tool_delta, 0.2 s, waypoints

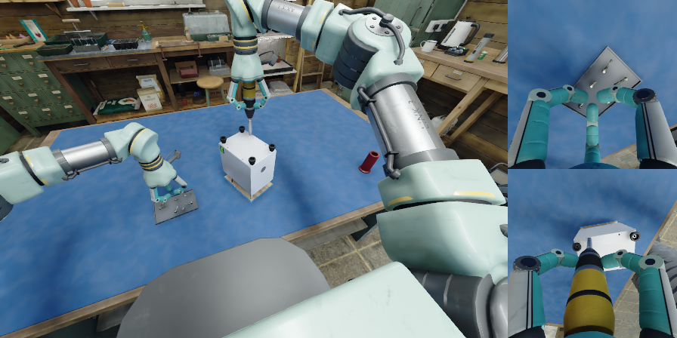R -16 269 520, 3 100 0, 7 0 -100, 31, tips 0 -30 134, 21 9 133, -16 8 130. L -292 520 367, 3 100 0, 99 -3 11, 14, tips 0 16 133, 13 -8 132, -13 -7 133. Base. Head -19 47. Camera 567, 0 73 69, 100 0 0

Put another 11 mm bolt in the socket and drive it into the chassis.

R500501515498500500486t500517491i478491486m516491489 L502502499499500430501t500499500i500500500m501500500 B500500500 E501500
